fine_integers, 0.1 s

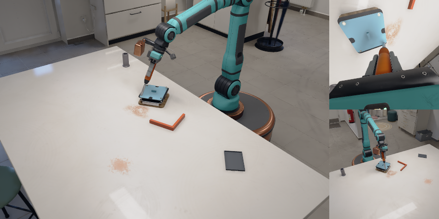R 639 217 928, 42 11 -90, 41 86 30, 31. Base. Camera 948 1628 1691, -22 -79 -57, -96 27 0
63875,21727,92804,6717,26476,3084,3137,0,0,0

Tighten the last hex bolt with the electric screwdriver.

62751,21482,92335,6535,25797,3481,39,4,-13,-1
